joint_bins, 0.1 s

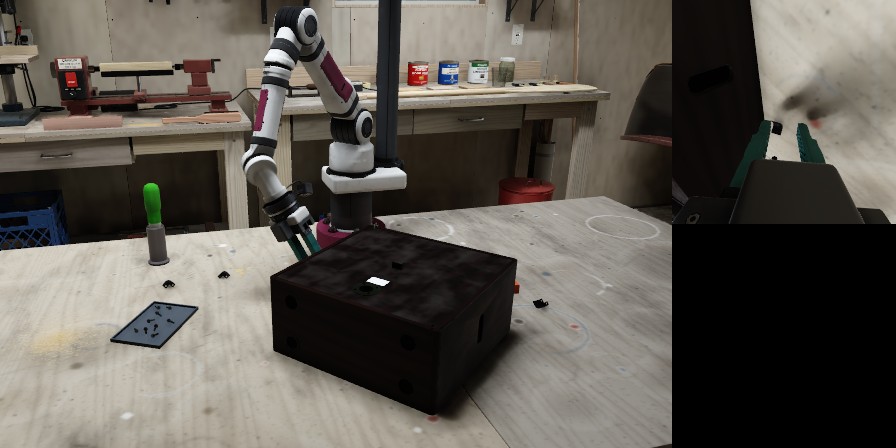R joints 49 36 123 26 48 -41, 257 -140 49, 16 44 -88, -77 -50 -39, 31. Camera 1333 -389 553, -91 24 -34, 26 97 0

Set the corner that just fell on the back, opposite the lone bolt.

125 125 134 134 120 100 100
